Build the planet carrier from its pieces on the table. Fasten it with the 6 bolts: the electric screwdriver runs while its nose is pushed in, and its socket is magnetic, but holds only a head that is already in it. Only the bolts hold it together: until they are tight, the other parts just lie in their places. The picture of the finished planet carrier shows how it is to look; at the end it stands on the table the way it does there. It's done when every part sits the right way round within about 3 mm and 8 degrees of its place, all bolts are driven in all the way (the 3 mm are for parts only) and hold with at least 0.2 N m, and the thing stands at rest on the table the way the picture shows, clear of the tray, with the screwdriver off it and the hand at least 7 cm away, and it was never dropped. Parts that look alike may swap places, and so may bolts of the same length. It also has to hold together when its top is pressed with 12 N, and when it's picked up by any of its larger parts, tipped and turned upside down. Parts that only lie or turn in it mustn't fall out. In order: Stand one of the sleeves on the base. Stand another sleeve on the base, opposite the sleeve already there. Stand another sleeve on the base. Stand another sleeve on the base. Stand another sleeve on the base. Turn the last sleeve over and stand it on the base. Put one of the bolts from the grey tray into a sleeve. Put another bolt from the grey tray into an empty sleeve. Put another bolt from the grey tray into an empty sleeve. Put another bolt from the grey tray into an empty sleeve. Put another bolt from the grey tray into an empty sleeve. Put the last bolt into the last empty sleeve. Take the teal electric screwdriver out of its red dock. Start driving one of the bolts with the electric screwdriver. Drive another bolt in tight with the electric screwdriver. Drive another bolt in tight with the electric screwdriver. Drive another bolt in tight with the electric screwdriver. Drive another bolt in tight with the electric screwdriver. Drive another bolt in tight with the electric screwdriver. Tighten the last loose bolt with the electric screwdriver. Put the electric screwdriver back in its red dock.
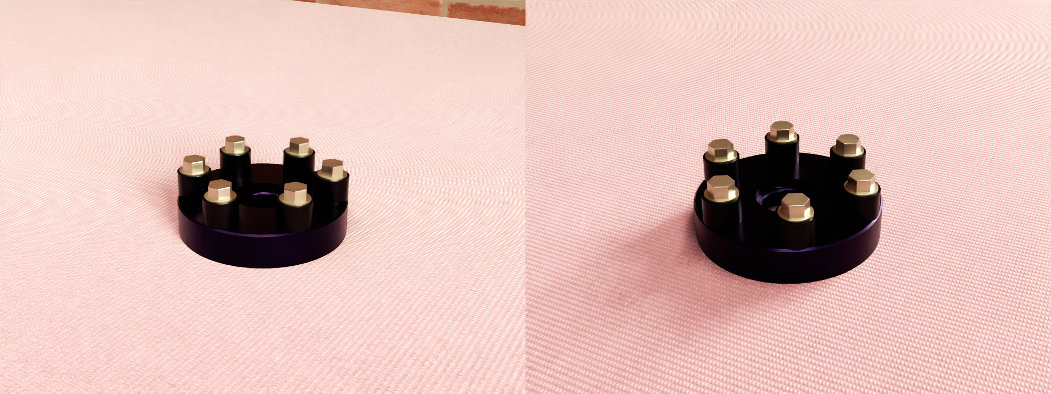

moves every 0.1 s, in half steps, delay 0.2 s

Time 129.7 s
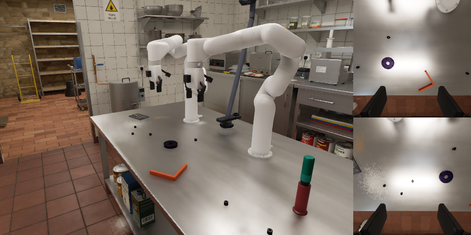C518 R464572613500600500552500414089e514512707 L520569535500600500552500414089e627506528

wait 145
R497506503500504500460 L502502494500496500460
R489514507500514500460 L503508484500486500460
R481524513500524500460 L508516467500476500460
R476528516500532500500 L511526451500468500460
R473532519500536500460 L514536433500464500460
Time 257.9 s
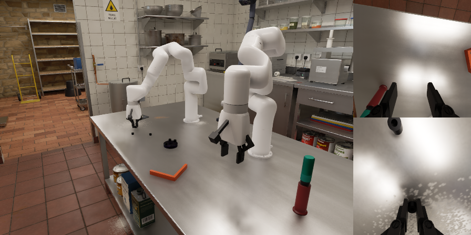C518 R421642642501600500401501512015e500514647 L550591423500600500435500576056e592508519

L609480479500488500500
L615482487501488498500
L613484492498490499500
L610486496500492500500
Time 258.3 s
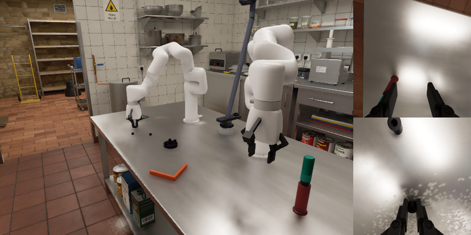C518 R421642642501600500401501512015e500514647 L569587418500600500429500571056e597507519

L614486495500490500500
L599488497501492498500
L587492495501494498500
L568498497500496500500
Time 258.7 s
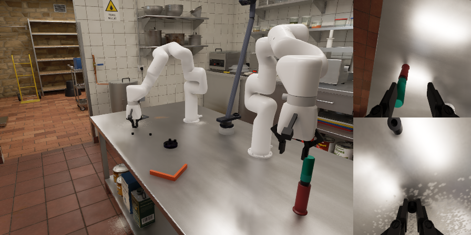C518 R421642642501600500401501512015e500514647 L593584417500600500425500566056e607505521

R500500500 L557500498500496500500
L534506500
L513514500
L504512499
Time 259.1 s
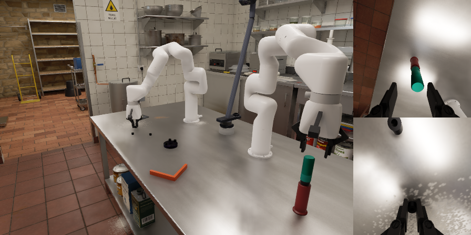C518 R421642642501600500401501512015e500514647 L609583416500600500422500563056e610505522

hold
hold
L500500500
hold
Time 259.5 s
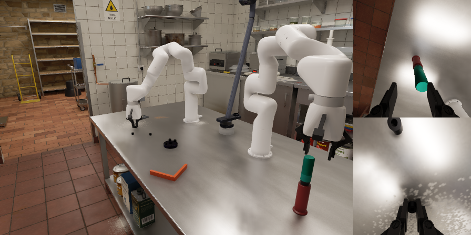C518 R421642642501600500401501512015e500514647 L611585416500600500422500563056e609505521

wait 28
R500498500
R500488500
R500474500
R507454490
R520442475500502500500
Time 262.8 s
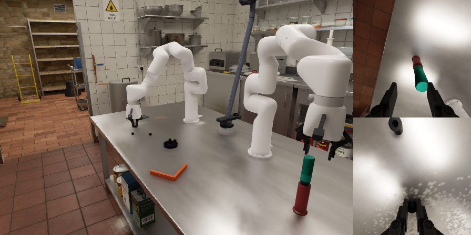C518 R421640642500600500401501512015e501514648 L610585416500600500422500563056e609505521

R538444451
R554454431501504498500
R563468417501506498500
R565478411501508498500
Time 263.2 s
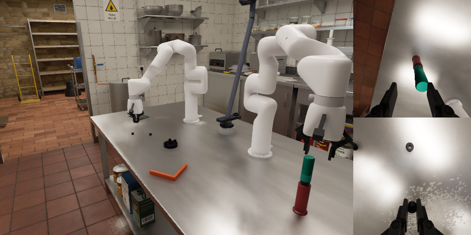C518 R426629636500600499401500513015e508508657 L610585416500600500422500563056e610505521

R567488411501508498500
R567490410500510500500
R570494408500512500500
R570496408500510500500
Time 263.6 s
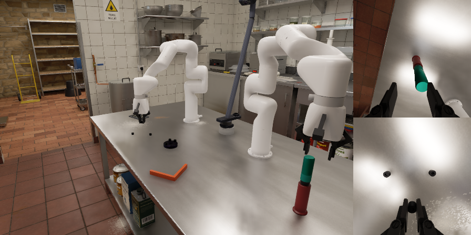C518 R440625618500600500402500519015e513506664 L610585416500600500422500563056e609505521

R569500410500510500500
R569502410500512500500
R571506409501510498500e522508456
R567506411500510500500
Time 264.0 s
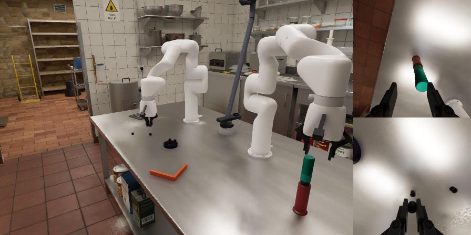C518 R454625599500600500404500527015e515506663 L610585416500600500422500563056e610505521

R567508410500510500500
R566510407500508500500
R560516420500506500500
R549522433
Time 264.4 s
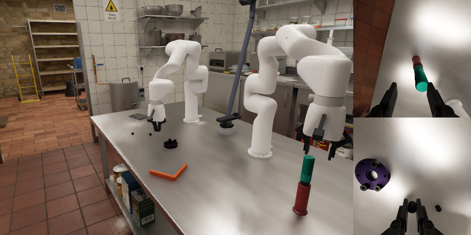C518 R469626580500600501406500534015e520508653 L610585416500600500422500563056e610505521

R538532451498502499500
R522536467
R508534488
R501526496
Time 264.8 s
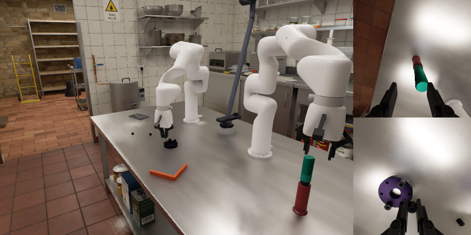C518 R479632567500600501407500536015e524512643 L610585416500600500422500563056e610505521

R499516502e508506488
hold
hold
hold
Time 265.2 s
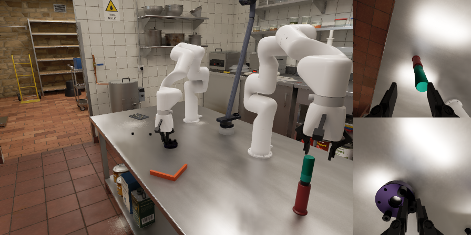C518 R480636566501600500407501536015e525514638 L610585416500600500422500563056e610505521

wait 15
R498502499
R499504498
hold
R501504498
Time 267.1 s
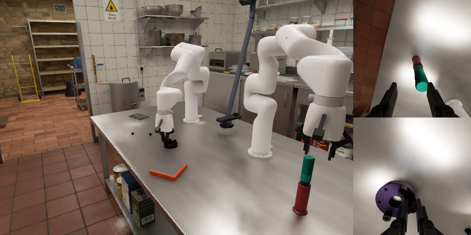C518 R479636566501600500407500536015e526514638 L610585416500600500422500563056e609505521

R500506500
hold
R502502501500500500515
hold
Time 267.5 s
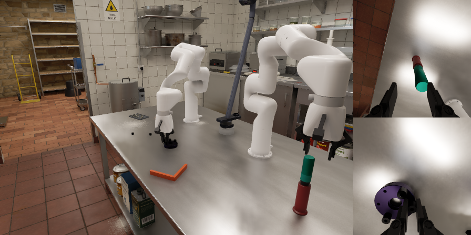C518 R479637566501600500407500536015e526515637 L610585416500600500422500563056e610505521

hold
hold
hold
hold
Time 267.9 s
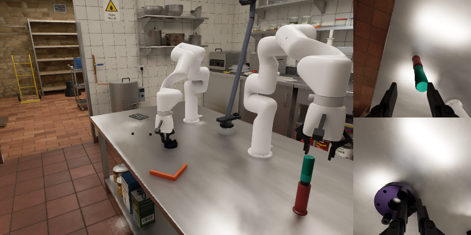C518 R480638566501600500407500536023e526515637 L610585416500600500422500563056e610505521

hold
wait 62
R500496500
R500484500
R496468505
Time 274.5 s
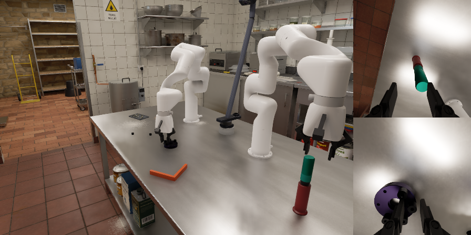C518 R480638566501600500407500536030e526515637 L610585416500600500422500563056e610505521

R490454514
R478450531
R464456556
R450470581
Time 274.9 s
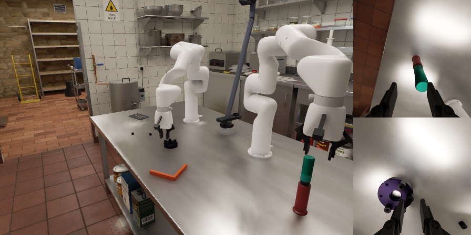C518 R478630568500600500407500536030e525512642 L610585416500600500422500563056e609505521

R444484590
R441494591500500500500
R439504592
R443512585
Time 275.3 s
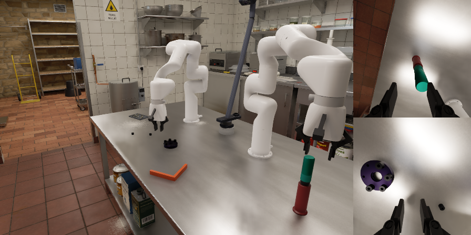C518 R466625587500600500407500536030e519506658 L611585416500600500422500563056e609505521

R450522577
R460534563
R471542541499500502500
R484544524
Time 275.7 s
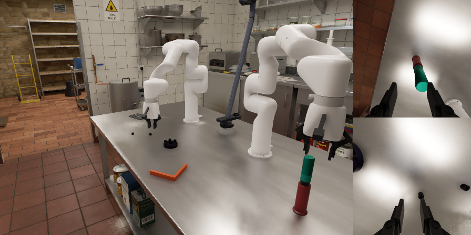C518 R456628601501600500407501536030e516506662 L610585416500600500422500563056e610505521

R495536509e504510459
R496524505
R500512500
hold
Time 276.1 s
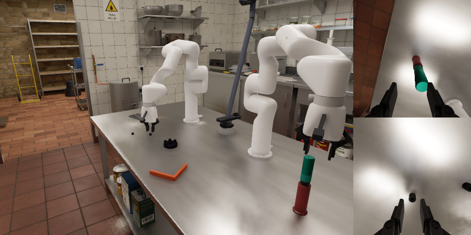C518 R453637606500600500407500536030e516508653 L610585416500600500422500563056e610505521

hold
hold
hold
hold
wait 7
